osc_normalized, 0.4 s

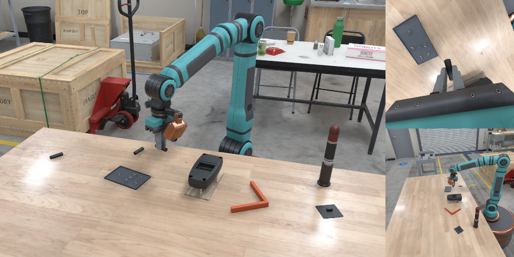R 524 -221 127, 0 -2 -100, -90 43 -1, 14. Camera 1648 192 787, -87 -23 -44, -26 97 1

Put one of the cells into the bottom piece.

[0.076, 0.571, -0.025, -0.001, -0.007, 0.259, 0.99]
